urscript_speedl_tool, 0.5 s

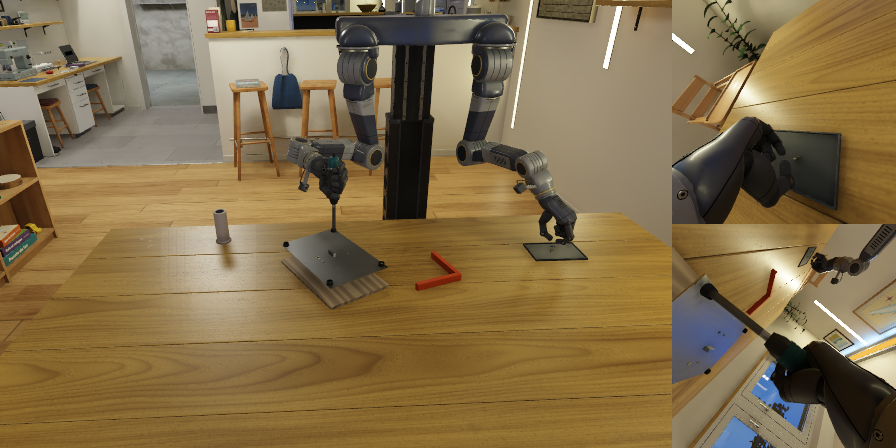R -18 468 1137, -5 10 -99, 99 15 -3, 0, tips 35 64 103, 21 38 68, 6 37 68, -9 33 63, -22 31 60. L 622 651 1174, 1 100 -1, -66 1 75, 1, tips 17 -35 106, 18 -59 108, 6 -43 74, -10 -40 66, -22 -39 60. Base. Camera 677, -1 44 90, 100 2 0

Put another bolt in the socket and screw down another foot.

speedl(in_tool([-0.012, -0.002, 0.003, 0.00, 0.00, 0.00]), a=5) # right
rq_move(255) # right
set_thumb([0.000, 0.000, 0.000]) # right
set_index([-0.002, 0.000, 0.001]) # right
set_middle([0.000, 0.000, 0.000]) # right
set_ring([0.000, 0.000, 0.000]) # right
set_little([0.000, 0.000, 0.000]) # right
speedl(in_tool([0.000, 0.000, 0.000, 0.00, 0.00, 0.00]), a=5) # left
rq_move(251) # left
set_thumb([0.000, 0.000, 0.000]) # left
set_index([0.000, 0.000, 0.000]) # left
set_middle([0.000, 0.000, 0.000]) # left
set_ring([0.000, 0.000, 0.000]) # left
set_little([0.000, 0.000, 0.000]) # left
set_base([0.000, 0.000, 0.000])
